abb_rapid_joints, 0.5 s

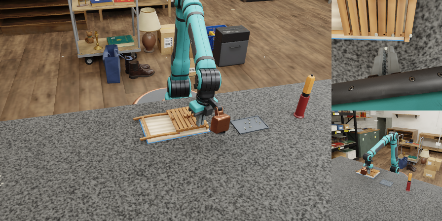R joints 25 7 106 -2 73 -23, 611 -271 72, -12 1 -99, 3 100 1, 6. Base. Camera 1378 -928 855, -69 43 -58, 53 85 0
MoveAbsJ [25.4,6.5,106.1,-2.3,73.4,-23.0], vmax, fine, tool0;
g_MoveTo 6.0;
Set_base [0.0,0.0,0.0];

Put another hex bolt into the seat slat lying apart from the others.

MoveAbsJ [31.4,15.2,98.7,-6.7,91.2,-14.3], vmax, fine, tool0;
g_MoveTo 0.0;
